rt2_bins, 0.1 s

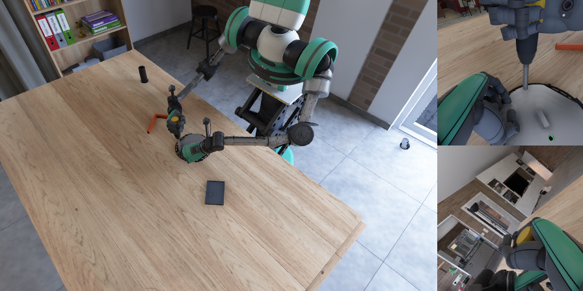R 558 -33 955, -11 99 10, 99 10 10, 0, tips 35 64 103, 20 38 68, 6 36 67, -9 32 62, -22 31 59. L 556 -42 778, -20 -46 -87, -91 41 0, 3, tips 18 -34 106, 18 -61 108, 6 -43 74, -10 -40 66, -22 -39 60. Base. Camera 1036 639 1774, -46 -47 -75, -72 69 1

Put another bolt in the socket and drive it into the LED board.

0 128 128 130 125 129 128 255 128 128 128 128 128 128 128 128 128 128 128 128 128 128 128 128 128 128 128 128 128 248 128 128 128 128 128 128 128 128 128 128 128 128 128 128 128 128 128 128
